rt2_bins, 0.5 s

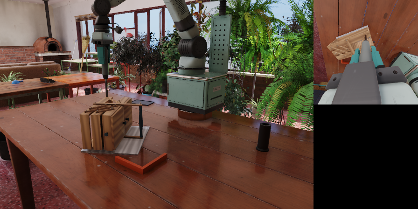R 452 -194 1086, -1 -1 -100, -89 -46 1, 35. Camera 1039 683 1165, -70 -66 -27, -68 73 -1

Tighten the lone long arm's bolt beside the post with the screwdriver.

0 127 128 136 128 127 141 255
